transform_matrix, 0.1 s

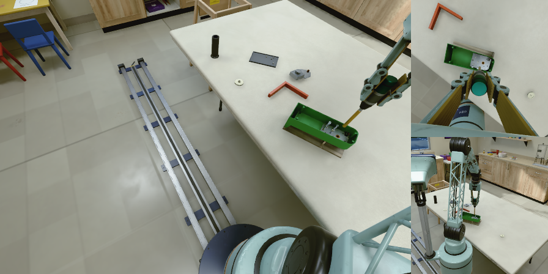R 473 -255 275, 0 1 -100, -43 -90 -1, 33. Base. Head 2 57. Camera 50 213 664, 55 2 -84, 4 -100 0
matrix: 0.904 -0.427 0.000 0.473 -0.427 -0.904 0.007 -0.255 -0.003 -0.006 -1.000 0.275; gripper: 0.033
base: 0.000 0.000 0.000
head: 0.043 0.989

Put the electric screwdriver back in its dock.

matrix: 0.904 -0.427 0.000 0.474 -0.427 -0.904 0.007 -0.255 -0.003 -0.006 -1.000 0.276; gripper: 0.000
